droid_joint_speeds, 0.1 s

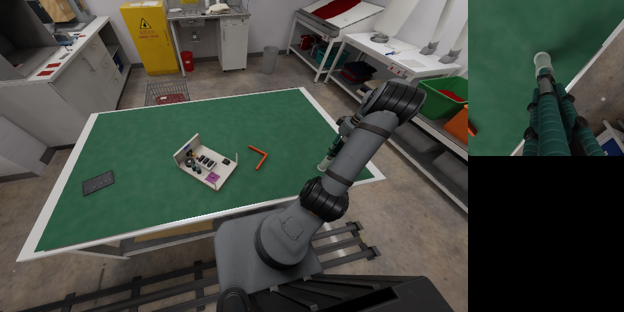R joints 65 -14 34 90 -19 65 -53, 378 -454 144, -1 0 -100, -26 -97 0, 30. Torso joints 707. Base. Camera 12 152 773, 58 -13 -80, -22 -98 0

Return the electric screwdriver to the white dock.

[0.01, 0.00, 0.06, 0.05, 0.04, -0.13, 0.03, 1.00, 0.000, 0.000, 0.000, 0.00]
